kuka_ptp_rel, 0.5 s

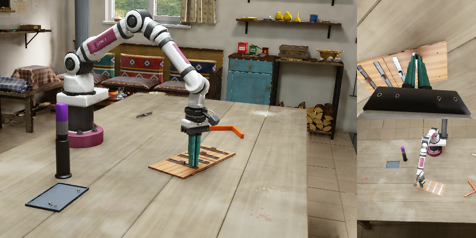R joints 15 53 81 -14 53 -169, 463 -122 788, 0 0 -100, -64 -77 0, 5. Camera 752 -1339 1242, -26 93 -25, 96 28 4

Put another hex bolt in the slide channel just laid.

PTP_REL {A1 -0.12, A2 0.49, A3 -0.15, A4 0.11, A5 -0.39, A6 0.23}
GRIP(0.2)
